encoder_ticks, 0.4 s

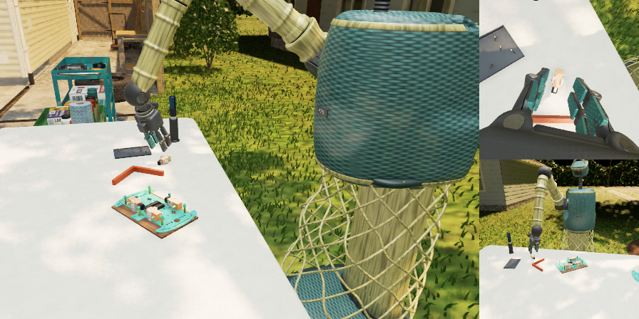R joints 130 8 -4 104 -31 -46 -27, 653 -390 95, -31 -29 -91, -69 73 0, 46. Torso joints 629. Base. Camera 776 937 599, -29 -87 -40, -95 31 3
3531,2142,1998,3236,1698,1525,1744,46,629,0,0,2048

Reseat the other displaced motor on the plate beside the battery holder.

3461,2061,1988,3150,1709,1361,1757,46,629,0,0,2048
